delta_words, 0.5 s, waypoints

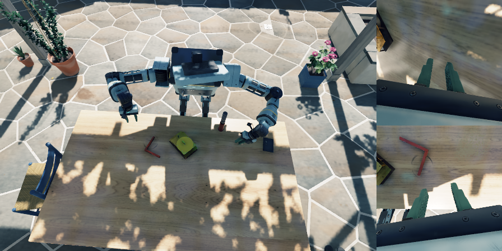R -372 1150 709, 0 99 -13, -99 -3 -17, 47. L 375 1351 644, -56 83 -1, 83 55 -9, 26. Base. Camera 2187, 0 86 50, 100 0 0

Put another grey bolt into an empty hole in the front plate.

R right 0 L right 111 down 10 away 7 tipnear 15 cw 33 tipright 16
